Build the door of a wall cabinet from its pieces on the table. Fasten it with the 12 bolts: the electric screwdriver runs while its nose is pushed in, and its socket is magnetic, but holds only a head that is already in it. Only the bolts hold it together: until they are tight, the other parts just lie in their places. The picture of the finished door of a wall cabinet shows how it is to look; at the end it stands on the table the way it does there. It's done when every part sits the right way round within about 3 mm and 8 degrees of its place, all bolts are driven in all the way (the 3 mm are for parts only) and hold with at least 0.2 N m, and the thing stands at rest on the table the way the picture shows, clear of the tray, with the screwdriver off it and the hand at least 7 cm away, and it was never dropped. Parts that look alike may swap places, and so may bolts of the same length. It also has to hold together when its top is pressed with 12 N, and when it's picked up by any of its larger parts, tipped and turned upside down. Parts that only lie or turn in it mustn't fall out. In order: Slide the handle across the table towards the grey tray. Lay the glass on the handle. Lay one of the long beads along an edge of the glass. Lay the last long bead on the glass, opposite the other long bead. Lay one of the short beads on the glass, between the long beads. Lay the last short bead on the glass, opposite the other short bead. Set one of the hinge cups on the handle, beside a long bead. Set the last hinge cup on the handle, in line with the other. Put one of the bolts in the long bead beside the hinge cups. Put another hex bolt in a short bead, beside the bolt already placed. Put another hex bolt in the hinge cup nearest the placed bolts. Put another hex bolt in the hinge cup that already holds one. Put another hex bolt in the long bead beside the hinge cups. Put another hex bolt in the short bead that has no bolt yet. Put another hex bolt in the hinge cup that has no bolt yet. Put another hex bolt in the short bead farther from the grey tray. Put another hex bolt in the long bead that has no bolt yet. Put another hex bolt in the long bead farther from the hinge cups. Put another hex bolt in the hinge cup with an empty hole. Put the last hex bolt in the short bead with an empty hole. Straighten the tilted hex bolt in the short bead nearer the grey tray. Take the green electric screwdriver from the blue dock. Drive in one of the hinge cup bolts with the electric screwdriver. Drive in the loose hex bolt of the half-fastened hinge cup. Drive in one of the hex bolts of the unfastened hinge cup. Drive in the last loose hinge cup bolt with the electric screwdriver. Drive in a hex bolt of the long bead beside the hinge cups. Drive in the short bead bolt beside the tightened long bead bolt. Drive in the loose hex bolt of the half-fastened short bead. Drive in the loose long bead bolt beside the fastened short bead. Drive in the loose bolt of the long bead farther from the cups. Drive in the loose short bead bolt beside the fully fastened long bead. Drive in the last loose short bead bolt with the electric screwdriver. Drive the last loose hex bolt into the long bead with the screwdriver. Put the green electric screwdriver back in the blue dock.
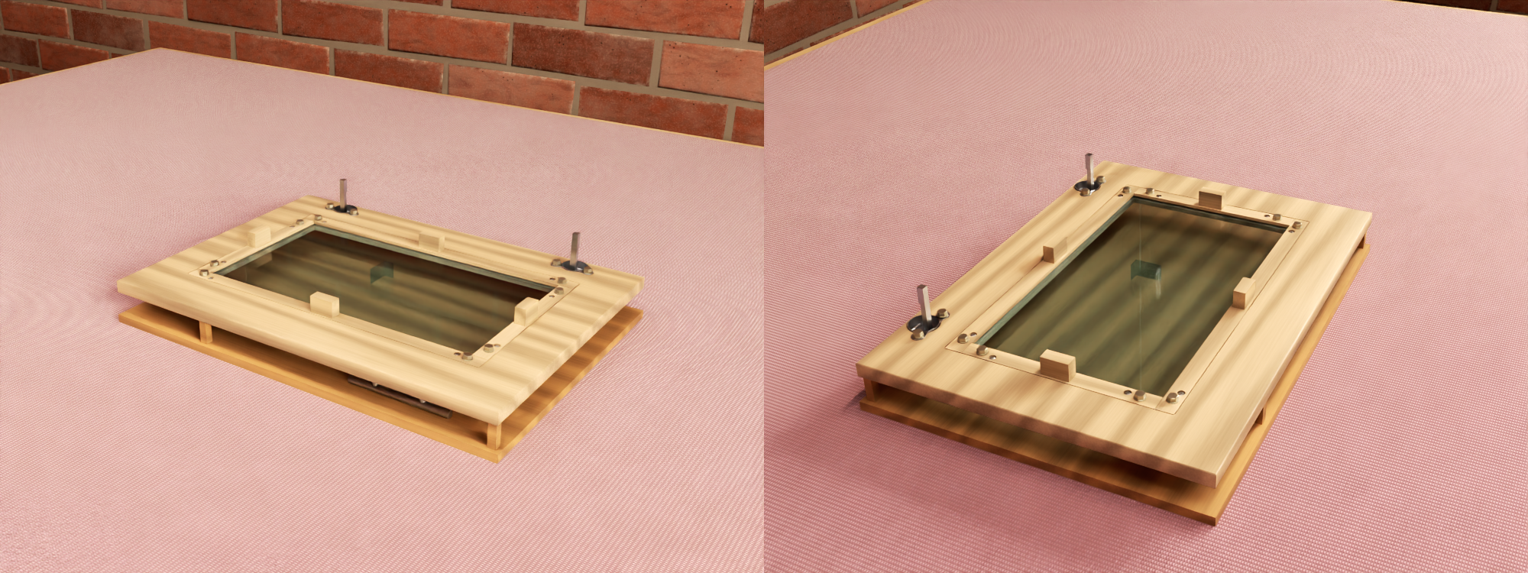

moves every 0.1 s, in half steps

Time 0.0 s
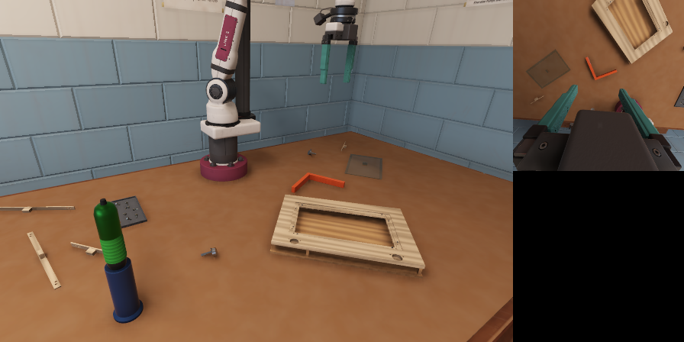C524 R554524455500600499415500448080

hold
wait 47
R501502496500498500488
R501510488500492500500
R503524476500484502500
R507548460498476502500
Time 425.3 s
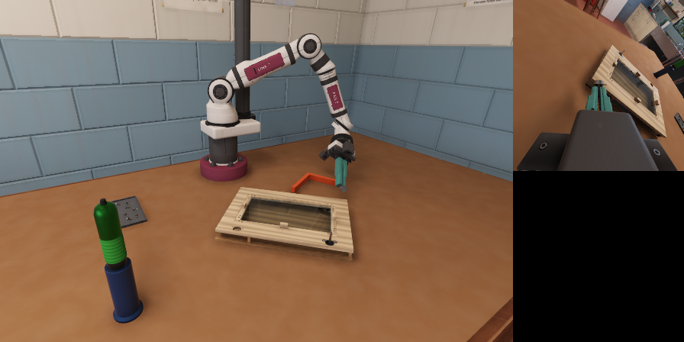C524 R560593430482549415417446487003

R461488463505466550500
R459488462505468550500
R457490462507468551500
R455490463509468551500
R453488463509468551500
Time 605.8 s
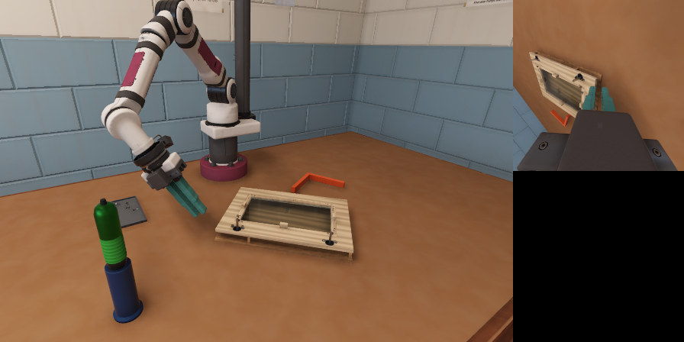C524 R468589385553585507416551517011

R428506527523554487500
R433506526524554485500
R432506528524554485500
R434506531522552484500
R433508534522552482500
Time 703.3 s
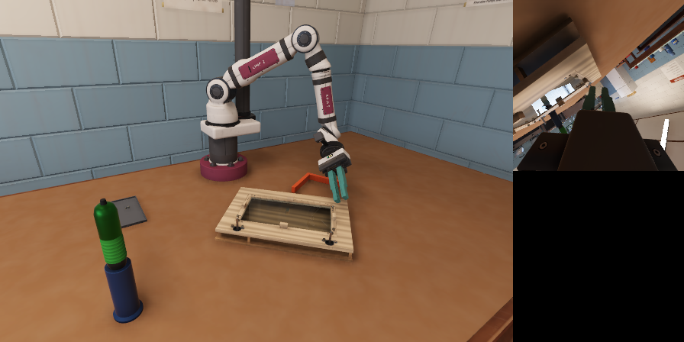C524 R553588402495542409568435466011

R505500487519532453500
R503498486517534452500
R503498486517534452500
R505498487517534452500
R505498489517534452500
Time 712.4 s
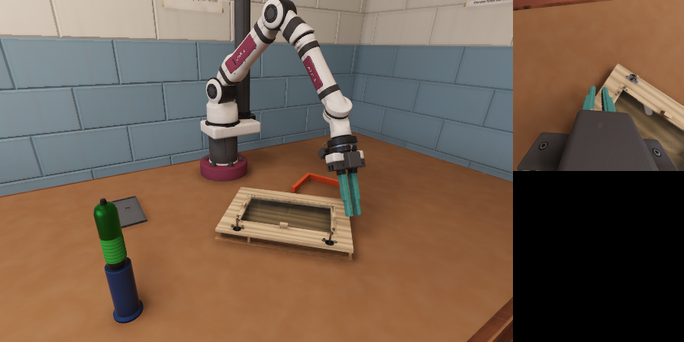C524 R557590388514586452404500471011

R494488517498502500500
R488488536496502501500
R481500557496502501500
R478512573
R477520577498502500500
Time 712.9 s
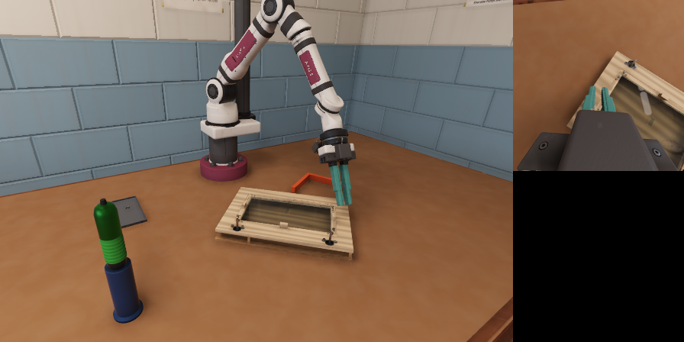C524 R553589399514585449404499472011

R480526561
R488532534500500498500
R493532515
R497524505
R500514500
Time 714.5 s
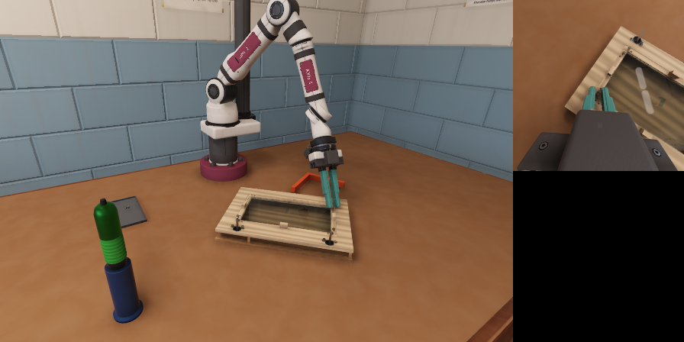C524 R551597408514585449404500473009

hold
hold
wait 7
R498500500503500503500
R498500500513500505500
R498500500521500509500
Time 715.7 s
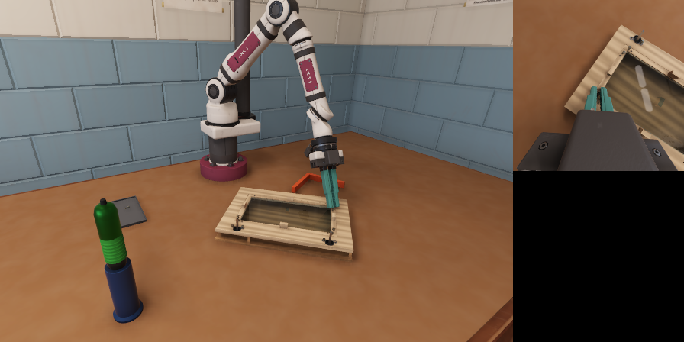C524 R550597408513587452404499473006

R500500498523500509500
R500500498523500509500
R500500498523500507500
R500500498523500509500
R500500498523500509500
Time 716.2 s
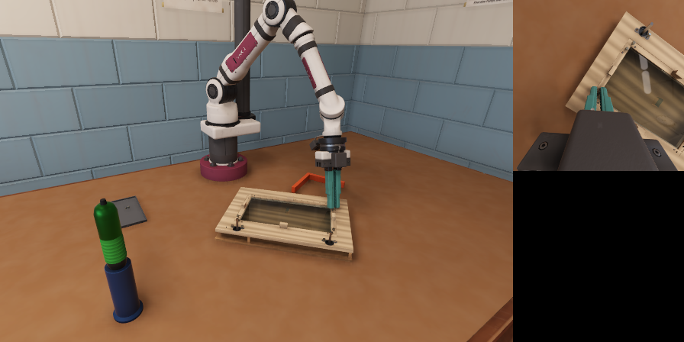C524 R551597407506596472404498473006

R502500498523500509500
R500502498523500507500
R500502498525498508500
R500500498525498509500
R500498500519500508500
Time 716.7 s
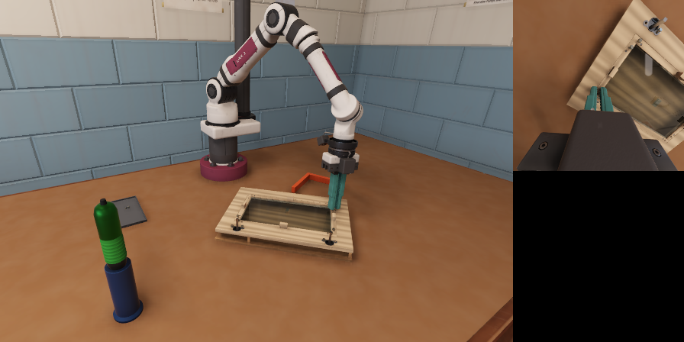C524 R551597407498600494404496472006

R500500500509500504500
hold
hold
hold
hold
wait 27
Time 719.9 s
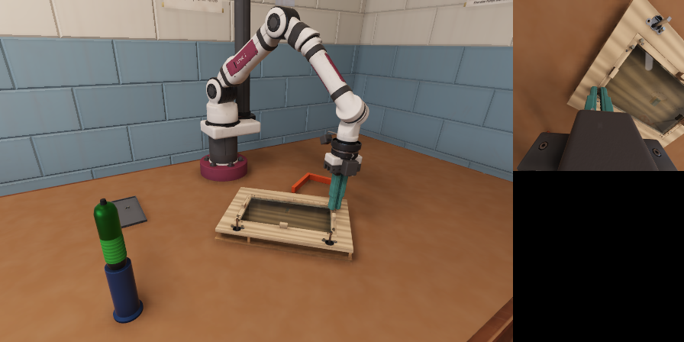C524 R551597407496600498404496472006

R502500500500500498500
hold
R502502500
hold
R500502500
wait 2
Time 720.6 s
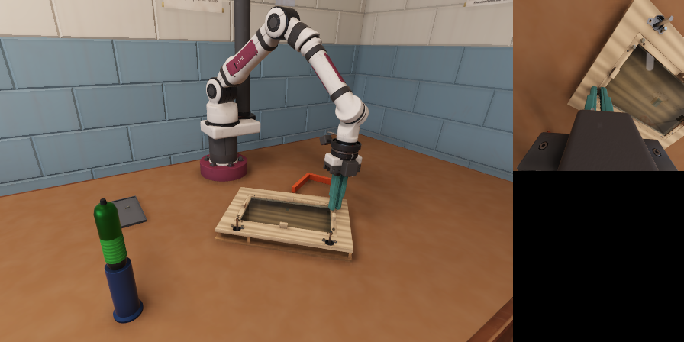C524 R551597407497600498404496472006

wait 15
R500500498
R502500498
R502500500
R500502502
hold
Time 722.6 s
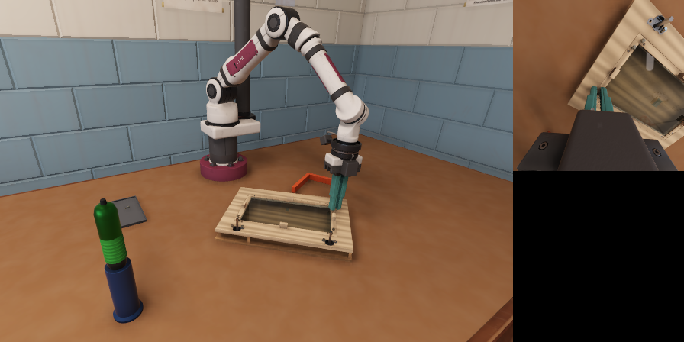C524 R551597407497600498404496472006

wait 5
R498500500
R498498500
R498496500
R498500500
hold
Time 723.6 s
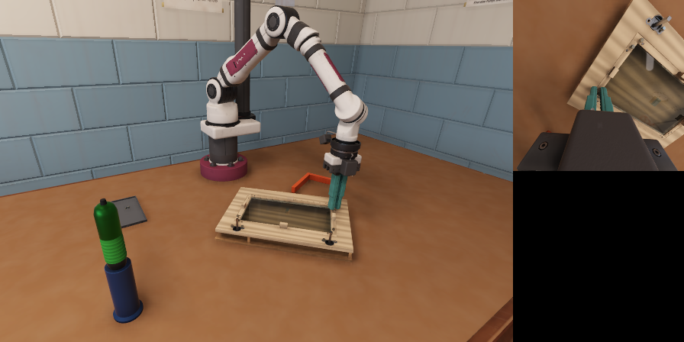C524 R551597407497600498404497472006

R500502500
R502502500
hold
R500500500
hold
hold
R500500500
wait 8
R500498500
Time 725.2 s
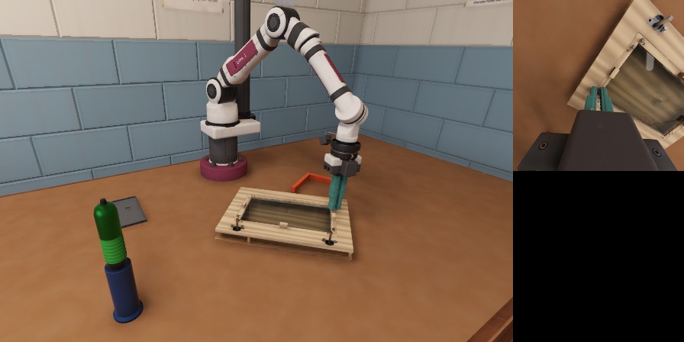C524 R551597407497600498404496472006

hold
R502500500
R500502500
hold
hold
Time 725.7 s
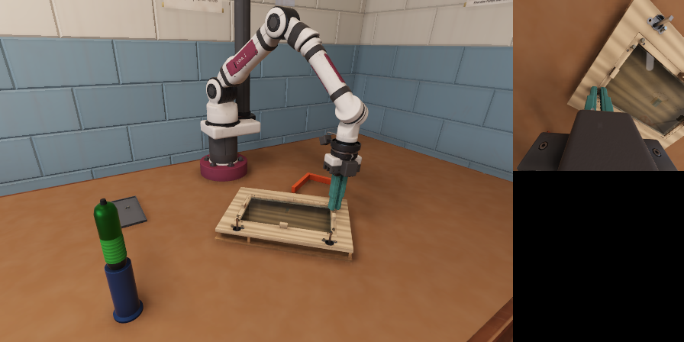C524 R551598407497600498404497472006

hold
hold
hold
hold
R500502500
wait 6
R500502500500500500514
R500502500500500500506
hold
R500500500
hold
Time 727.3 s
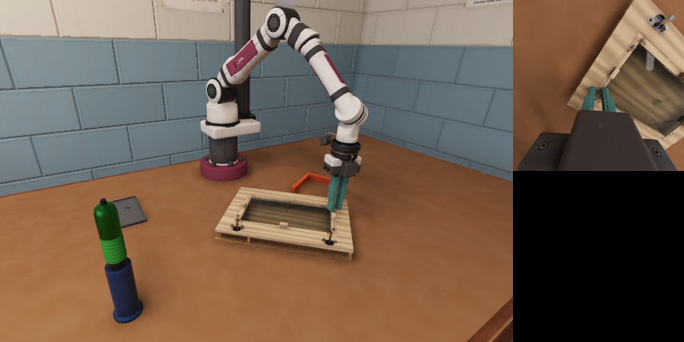C524 R551598407497600498404497472012

hold
hold
hold
hold
hold
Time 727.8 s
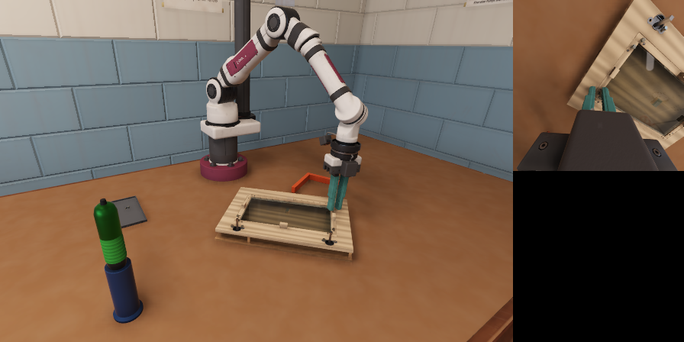C524 R551598407497600498404497472012

hold
hold
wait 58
R498486500
R495468497500502500500
R470462485500508500500
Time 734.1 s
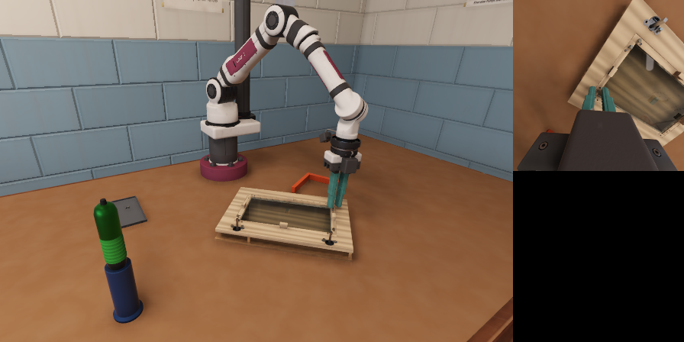C524 R550594407497600498404497472012

R441466471500514500500
R418474462500518500500
R404482461500522500500
R397488463500524502500
R395490467500526502500
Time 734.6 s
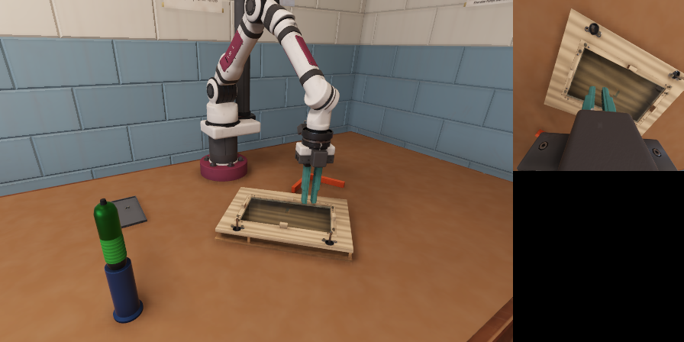C524 R529588398498600498401498489012

R394492471500526502500
R393492476500526502500
R389494484497526503500
R388496488497526503500
R389496492500528502500
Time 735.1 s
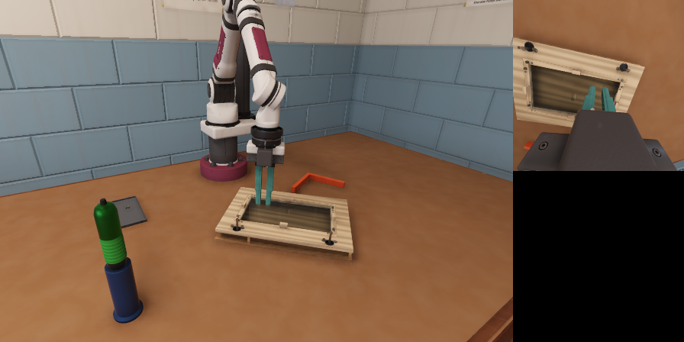C524 R503586393498600498401498510012

R390496496500528502500
R391494501499528504500
R390494505497530503500
R390496509497530503500
R391500513499532504500
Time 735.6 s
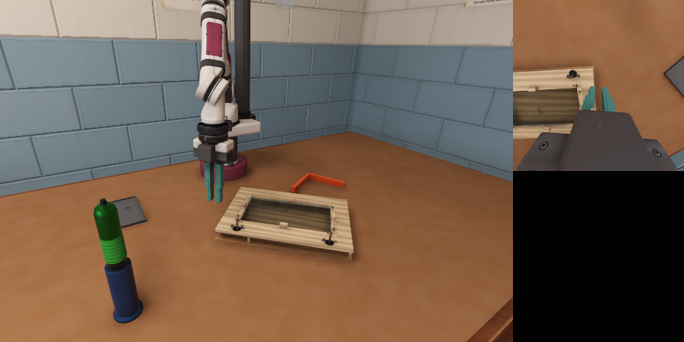C524 R472585394498600497407499538012

R392502517499532504500
R393504522497532503500
R396504528497532503500
R396504535497532503500
R397506541497532503500
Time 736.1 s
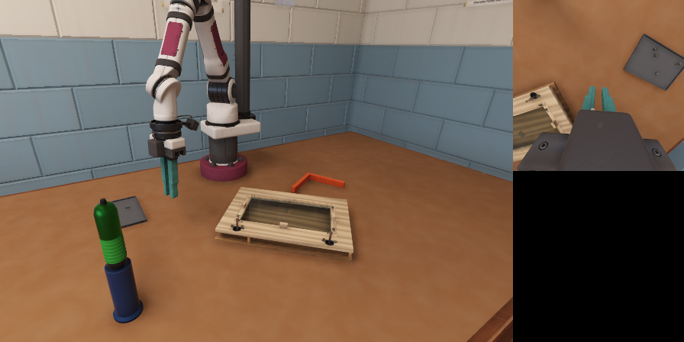C524 R447585400497600495420500561012

R398508545499532504500
R401510548499532504500
R405512551499532504500
R413514551499530504500
R424516547501526504500
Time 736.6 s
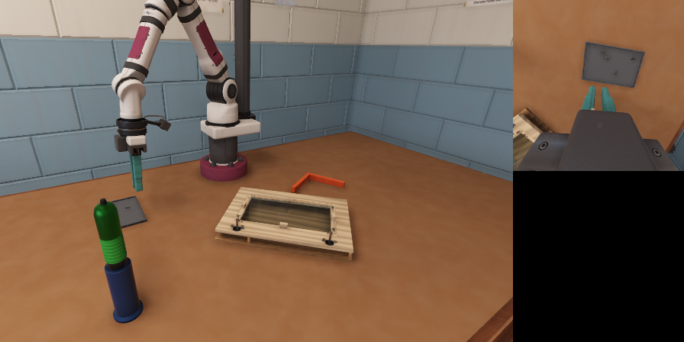C524 R419588414494600494443502582012

R448522534501518504500
R469526520501510504500
R488518510502504502500
R495508503
hold
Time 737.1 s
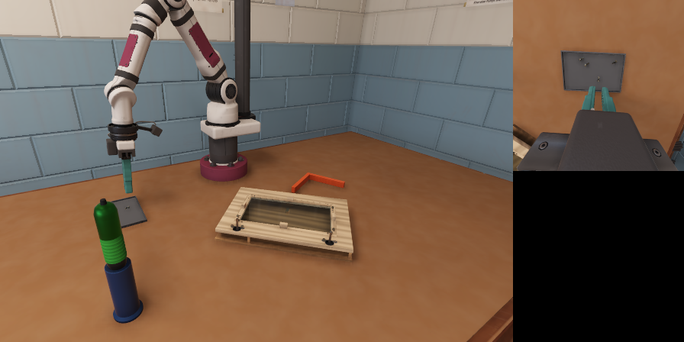C524 R412593419493600495451501587012

hold
hold
hold
hold
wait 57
R500508500
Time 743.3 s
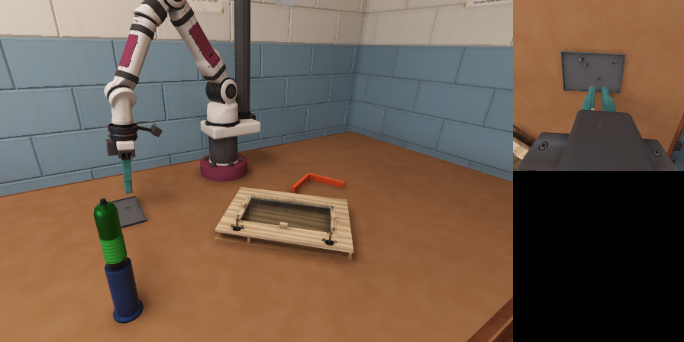C524 R412593419492600495451500587012

R500520500
R500532498
R500542498
R500540500
R500534500
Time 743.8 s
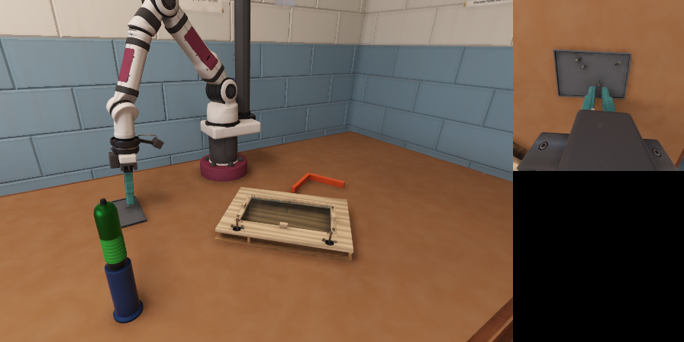C524 R412602419492600495451500587012

R498524500
R498516500500502500500
R500508500
R500504500
hold
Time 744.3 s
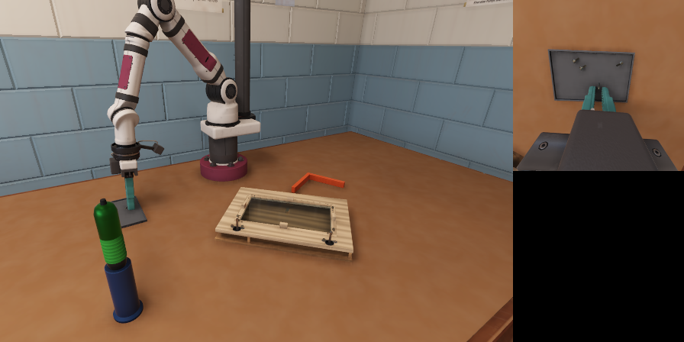C524 R412605419492600496451500587012

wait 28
R500500500500500500488
hold
hold
hold
hold
hold
hold
hold
hold
hold
hold
hold
hold
R500498500
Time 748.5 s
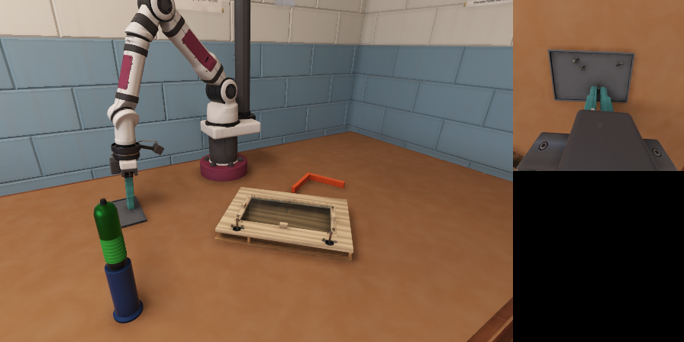C524 R412605419492600496451500587006

R502486498
R507470495
R526464483498506491500
R552464466496514481500
R575468455496520472500
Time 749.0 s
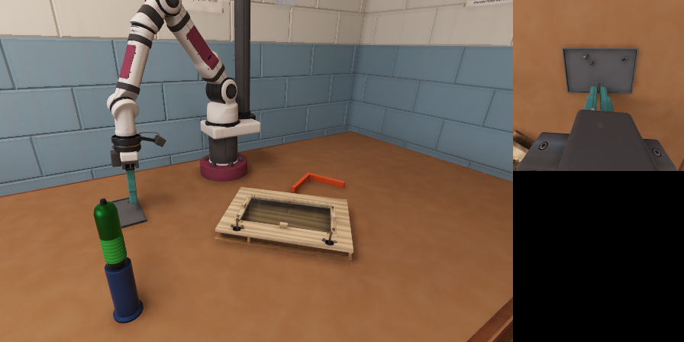C524 R417598415497600495456504590006

R588472452494522464500
R596476454493524458500
R600480454494526452500
R601482459495528448500
R602484463494528445500
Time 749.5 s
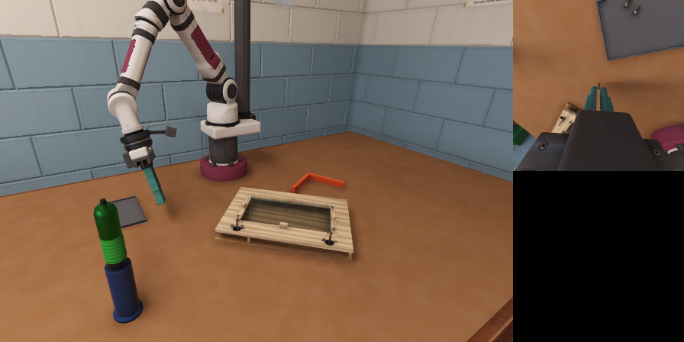C524 R442592403531594488482519597006

R603486467495528446500
R603490471498528444500
R603490480502530443500
R603490486504530444500
R605492490506530444500
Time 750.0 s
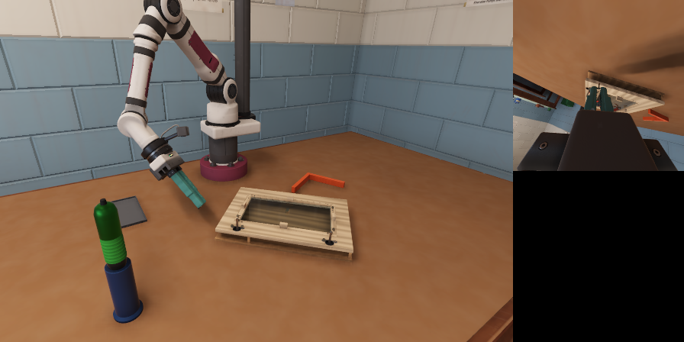C524 R469590397567570474518519597006

R606494493510530447500
R607494499511530451500
R610492504512528455500
R610492510512524462500
R607494515513520470500
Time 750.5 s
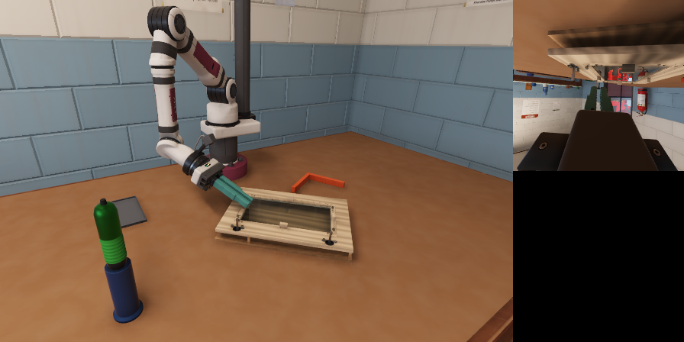C524 R499588396582542460545496589006

R604496519511516478500
R604498523508512483500
R605500527504508491500
R603502533499504496500
R602502539494502501500
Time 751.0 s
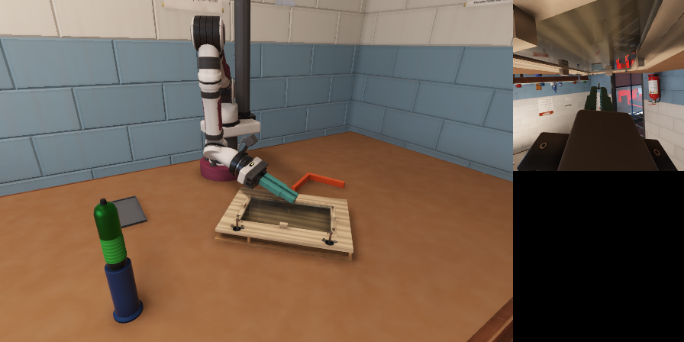C524 R524587401582535454553486584006

R599504542489500504500
R595508545487498505500
R586512546485496505500
R562520534487496503500
R536526522491498502500
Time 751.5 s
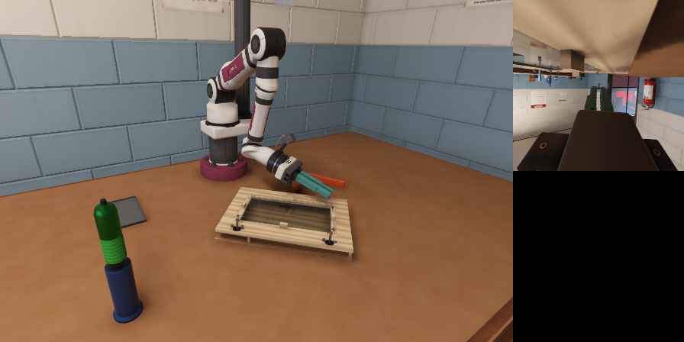C524 R549590412581532451552498585006

R515526514
R503520505
R498512502
hold
R500502500
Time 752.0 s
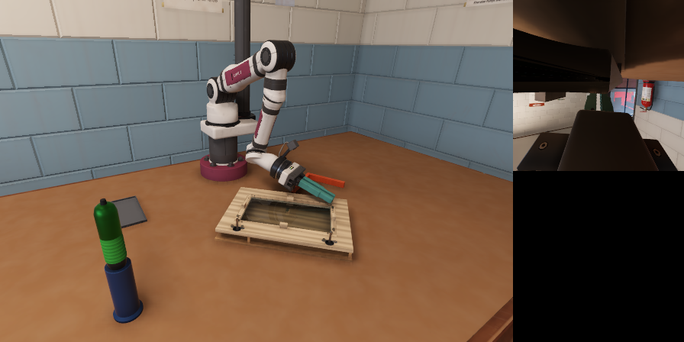C524 R551594413581532451552499586006

hold
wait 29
R498502500
R498504498
R498506498
hold
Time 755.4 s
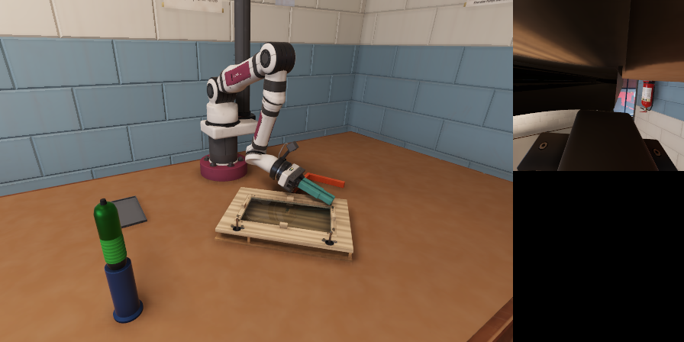C524 R551595413581532451552499585006

hold
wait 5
R500502500
R502504502
R500506502
hold
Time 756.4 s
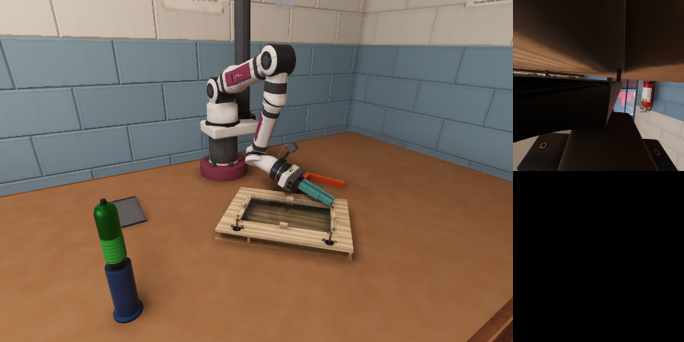C524 R551596413581532451552499585006

R498504500
R498502498
R500502498
R500502498500500502500
hold
